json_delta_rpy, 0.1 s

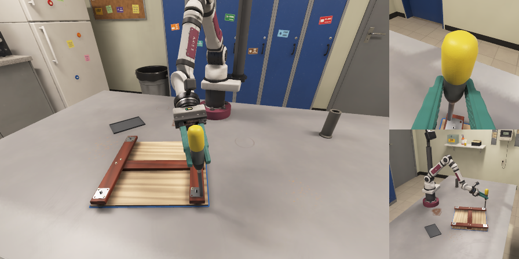R 568 71 163, 78 41 -48, 43 -90 -6, 29. Camera 867 158 434, -81 -26 -52, -29 96 -2

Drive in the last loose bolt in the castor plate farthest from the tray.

{"arm": {"grip": 0.00}}
